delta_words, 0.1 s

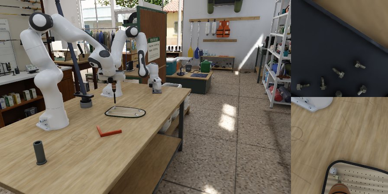R -253 366 1478, 7 82 57, 99 0 -11, 33. L 78 588 1954, 0 100 0, 52 0 -85, 8. Camera 605, -1 32 95, 100 2 0

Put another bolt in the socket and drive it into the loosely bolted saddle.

R up 1 close 10 L close 3
